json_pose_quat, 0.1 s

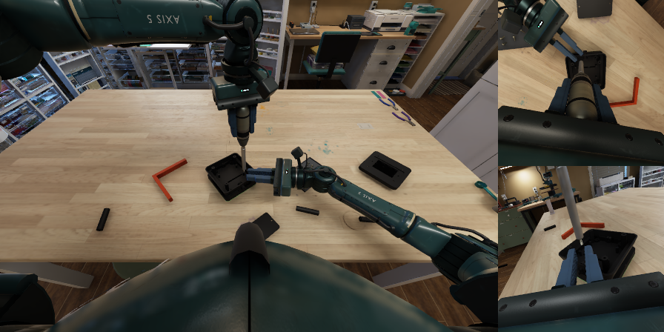R 451 -6 850, 18 98 -13, 98 -18 -1, 14. L 460 16 1014, 0 0 -100, -34 94 0, 33. Base. Head 0 48. Camera 108 0 1272, 67 0 -74, 0 -100 0
{"right": {"position": [0.451, -0.006, 0.850], "rotation": [0.424, -0.578, -0.478, -0.508], "gripper": 0.014}, "left": {"position": [0.460, 0.016, 1.014], "rotation": [0.001, -0.175, 0.985, 0.000], "gripper": 0.033}, "base": [0.000, 0.000, 0.000], "head": [0.002, 0.839]}

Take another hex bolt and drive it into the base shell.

{"right": {"position": [0.448, -0.029, 0.861], "rotation": [0.410, -0.573, -0.494, -0.509]}, "left": {"position": [0.472, 0.041, 1.025], "rotation": [0.002, -0.175, 0.985, 0.000], "gripper": 0.000}}
